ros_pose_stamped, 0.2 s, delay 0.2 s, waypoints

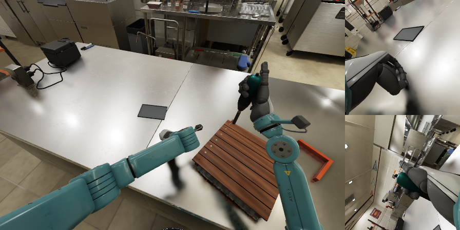R 513 -182 349, 46 80 39, 86 -50 1, 0, tips 66 96 78, 20 29 79, 5 25 65. L 507 8 -6, 13 -11 -98, -57 -82 2, 0, tips 18 -41 105, 20 -53 106, 6 -45 63. Base. Head 0 48. Camera 150 0 591, 67 0 -74, 0 -100 0
right_pose: {position: {x: 0.5131, y: -0.1820, z: 0.3494}, orientation: {x: -0.477, y: -0.278, z: -0.724, w: 0.414}}
right_gripper: {position: 0.0000}
right_thumb: {thumb_x: 0.0664, thumb_y: 0.0961, thumb_z: 0.0779}
right_index: {index_x: 0.0203, index_y: 0.0294, index_z: 0.0790}
right_middle: {middle_x: 0.0050, middle_y: 0.0254, middle_z: 0.0650}
left_pose: {position: {x: 0.5073, y: 0.0085, z: -0.0060}, orientation: {x: 0.951, y: -0.297, z: 0.080, w: 0.033}}
left_gripper: {position: 0.0000}
left_thumb: {thumb_x: 0.0181, thumb_y: -0.0408, thumb_z: 0.1047}
left_index: {index_x: 0.0199, index_y: -0.0531, index_z: 0.1064}
left_middle: {middle_x: 0.0064, middle_y: -0.0450, middle_z: 0.0627}
base: {forward: 0.0000, left: 0.0000, turn_left: 0.000}
head: {pan: -0.001, tilt: 0.839}

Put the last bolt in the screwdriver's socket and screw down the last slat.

right_pose: {position: {x: 0.5138, y: -0.1813, z: 0.3494}, orientation: {x: -0.475, y: -0.282, z: -0.723, w: 0.415}}
right_thumb: {thumb_x: 0.0646, thumb_y: 0.0960, thumb_z: 0.0795}
right_index: {index_x: 0.0209, index_y: 0.0290, index_z: 0.0687}
right_middle: {middle_x: 0.0048, middle_y: 0.0289, middle_z: 0.0611}
left_pose: {position: {x: 0.5073, y: 0.0112, z: 0.0026}, orientation: {x: 0.951, y: -0.297, z: 0.084, w: 0.032}}
left_thumb: {thumb_x: 0.0179, thumb_y: -0.0428, thumb_z: 0.1048}
left_index: {index_x: 0.0196, index_y: -0.0511, index_z: 0.1056}
left_middle: {middle_x: 0.0064, middle_y: -0.0440, middle_z: 0.0668}
base: {forward: 0.0001, left: 0.0002, turn_left: 0.000}
